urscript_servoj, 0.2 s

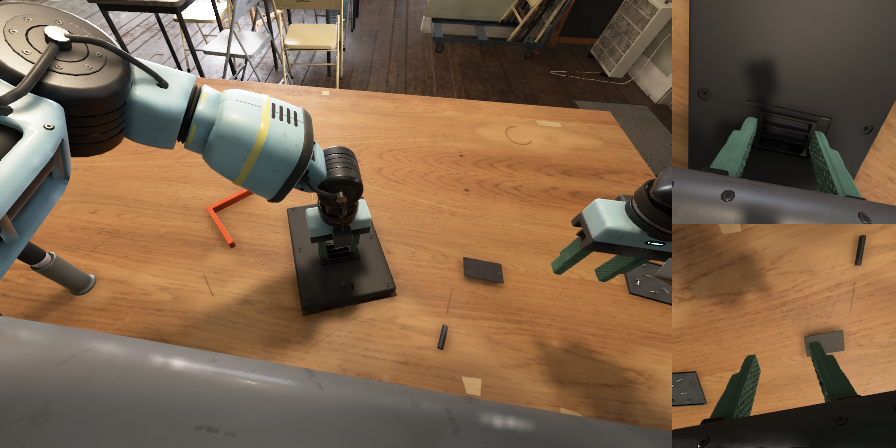R joints 132 65 -111 120 -87 82 -125, 425 -318 181, -1 -1 -100, 4 100 -1, 51. L joints 123 12 -126 91 -81 55 -84, 485 55 43, 0 -1 -100, 36 -93 1, 54. Torso joints 422. Base. Head 9 54. Camera 178 11 560, 58 9 -81, 16 -99 0
servoj([2.3010, 1.1364, -1.9389, 2.0894, -1.5146, 1.4258, -2.1800]) # right
rq_move(137) # right
servoj([2.1451, 0.2014, -2.2074, 1.5957, -1.4188, 0.9569, -1.4695]) # left
rq_move(131) # left
set_torso([0.422])
set_base([0.000, 0.000, 0.0000])
set_head([0.1560, 0.9442])

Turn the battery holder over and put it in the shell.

servoj([2.2789, 1.1157, -1.9370, 2.1162, -1.5307, 1.4079, -1.9818]) # right
servoj([2.1455, 0.1983, -2.2085, 1.5925, -1.4167, 0.9631, -1.4703]) # left
rq_move(99) # left
set_base([0.000, 0.000, 0.0001])
